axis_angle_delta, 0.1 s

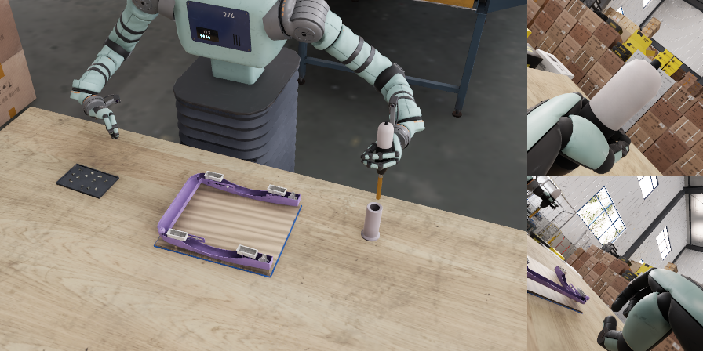R 391 -188 111, 38 60 -71, 48 53 70, 2, tips 15 29 91, 15 50 92, 6 37 62. L 415 511 270, 71 -70 0, -70 -71 1, 0, tips 12 -33 101, 17 -38 104, 3 -37 102. Base. Camera 1512 696 1132, -71 -28 -64, -37 93 1

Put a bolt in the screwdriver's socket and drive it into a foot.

right position: 0.0 0.0 0.0; rotation: 0.97 -0.25 -0.01 0.1; gripper: 0.3; thumb: 0.0 0.0 -0.1; index: 0.0 0.0 0.0; middle: 0.0 0.0 0.0
left position: 0.0 0.0 0.1; rotation: 0.70 0.72 0.00 0.3; thumb: 0.6 -1.4 -0.5; index: -0.2 2.2 -1.5; middle: 0.1 0.1 -0.1
